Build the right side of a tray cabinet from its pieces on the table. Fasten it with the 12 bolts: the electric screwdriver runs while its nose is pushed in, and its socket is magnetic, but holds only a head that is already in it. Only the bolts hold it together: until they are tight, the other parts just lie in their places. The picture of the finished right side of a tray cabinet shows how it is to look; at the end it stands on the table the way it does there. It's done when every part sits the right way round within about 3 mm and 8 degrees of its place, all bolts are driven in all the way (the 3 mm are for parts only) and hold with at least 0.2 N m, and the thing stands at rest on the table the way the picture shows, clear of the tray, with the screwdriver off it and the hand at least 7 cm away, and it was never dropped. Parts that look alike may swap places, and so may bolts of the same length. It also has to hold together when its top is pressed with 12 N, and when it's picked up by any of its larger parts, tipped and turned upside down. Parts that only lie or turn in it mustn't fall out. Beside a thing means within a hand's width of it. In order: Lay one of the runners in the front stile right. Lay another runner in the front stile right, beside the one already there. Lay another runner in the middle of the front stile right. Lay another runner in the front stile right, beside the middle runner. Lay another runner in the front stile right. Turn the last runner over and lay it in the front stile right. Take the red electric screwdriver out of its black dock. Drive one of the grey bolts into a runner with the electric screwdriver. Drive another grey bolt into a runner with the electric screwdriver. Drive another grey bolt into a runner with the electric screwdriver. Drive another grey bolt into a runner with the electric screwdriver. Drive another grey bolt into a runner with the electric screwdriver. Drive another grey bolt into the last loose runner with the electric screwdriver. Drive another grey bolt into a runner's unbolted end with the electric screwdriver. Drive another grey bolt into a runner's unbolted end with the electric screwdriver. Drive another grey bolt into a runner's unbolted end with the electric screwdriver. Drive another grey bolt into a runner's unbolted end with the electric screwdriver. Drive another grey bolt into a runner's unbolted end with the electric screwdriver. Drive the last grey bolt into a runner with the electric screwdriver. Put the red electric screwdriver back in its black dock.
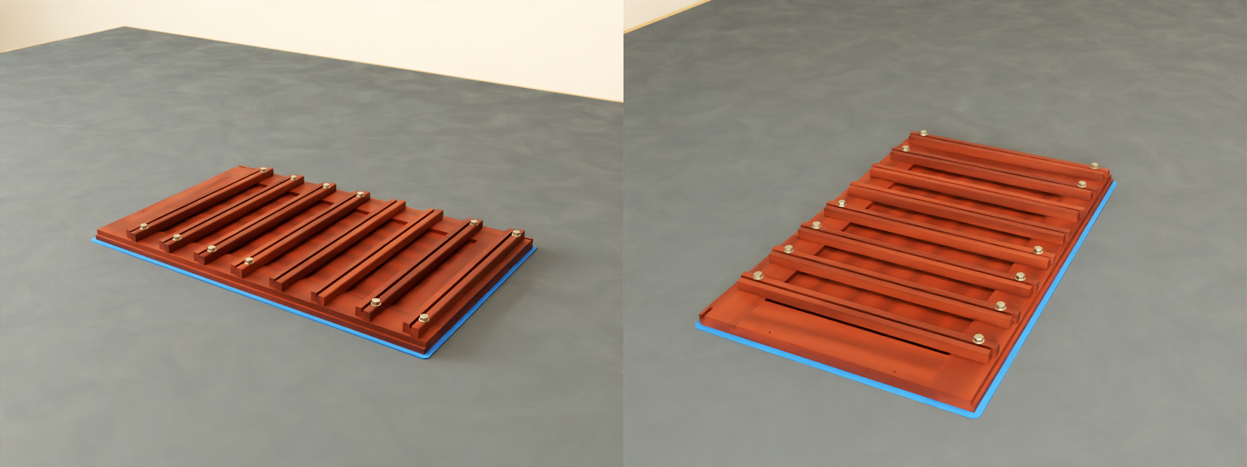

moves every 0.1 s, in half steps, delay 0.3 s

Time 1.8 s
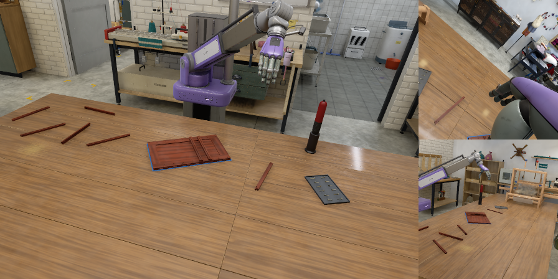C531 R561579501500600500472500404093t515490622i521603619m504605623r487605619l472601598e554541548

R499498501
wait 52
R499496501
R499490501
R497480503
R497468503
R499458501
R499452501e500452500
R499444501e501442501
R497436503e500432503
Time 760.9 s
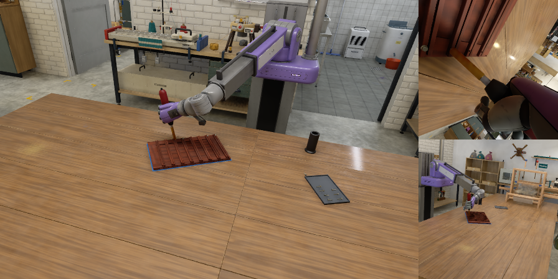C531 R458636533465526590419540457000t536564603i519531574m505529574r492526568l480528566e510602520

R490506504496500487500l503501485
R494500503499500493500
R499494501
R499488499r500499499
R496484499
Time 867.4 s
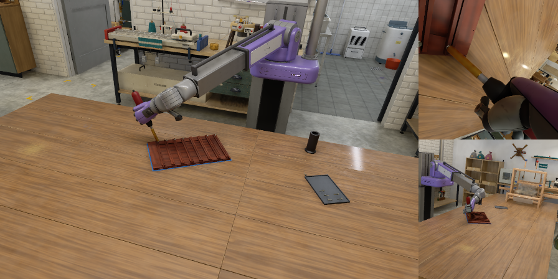C531 R437636528470534589425549456000t536564603i519531574m505529574r492526568l480528566e487597514

R501496501i501500496
hold
hold
hold
hold
hold
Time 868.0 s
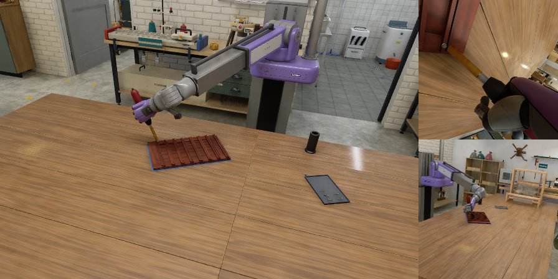C531 R436635528470534589425549456000t536564603i519531573m505529574r492527569l480528566e486596514

hold
Ri501499496
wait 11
Rl502501485
hold
hold
hold
hold
Ri500498496
Rr500501499
hold
hold
Rr500500498
Ri501499496
R503496497
R512494486499496501500
R526490469500492503500
R542486448499488504500
R558484430499486504500r500499498
R568484423500486506500
R575484422500484506500
R582484424498484507500
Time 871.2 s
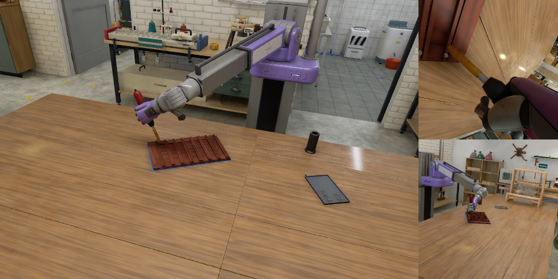C531 R440633522465533588426548452000t536564603i519531573m505529574r492527568l480528566e492596510

R585482427498484507500
R585480429498484507500i501500497
R582480429498484507500
R582482429497484506500
R583484431499484504500
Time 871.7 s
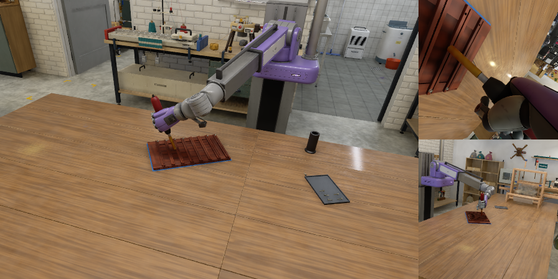C531 R460630500450530581431543442000t536564603i519531573m505529574r492526568l480528566e517594496

R583486436499484504500r499500498
R587488441498484507500
R590486446498484507500
R594486451497484506500
R594488454497484506500i501499496
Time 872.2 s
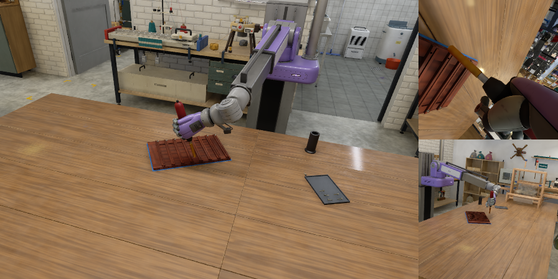C531 R478626484439528574437540433000t536564603i519532574m505529574r492526568l480528566e534593488

R596492455497484506500r500500498
R598494455497484506500
R598494458497484506500
R601496461497484506500
R604498464497484506500
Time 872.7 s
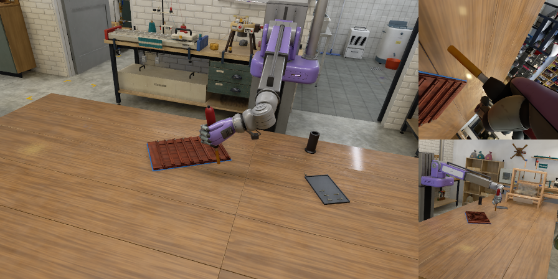C531 R501624470427524564445535424000t536564603i519532574m505529574r491526568l480528566e557594483

R604500467497484506500
R602500468497484506500
R602496471497484506500
R602492474497486506500
R602496479496486504500
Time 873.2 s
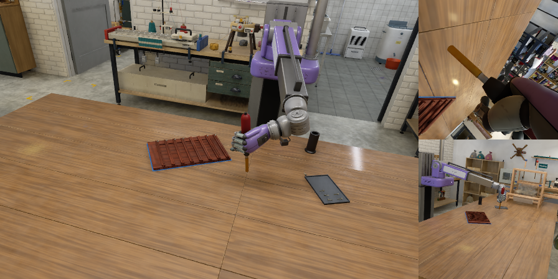C531 R529624458417520552455531416000t536564603i519532573m505529574r491526568l480528566e586597480

R602500482496484504500r501500498
R605500485496484504500
R611500488497484506500
R609502492496484504500
R606504498496486504500
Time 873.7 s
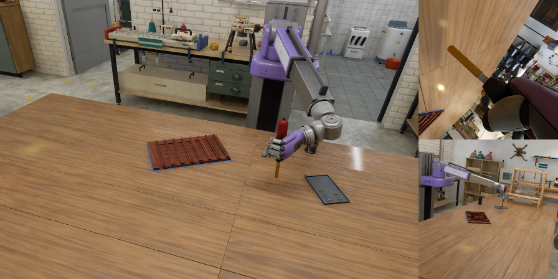C531 R555624451410516540465526410000t536564603i519532573m505529574r492526568l480528566e609599481

R609508503496486504500r499500498
R609512506496486504500
R597510506496486504500
R575512506497488503500
R548520504
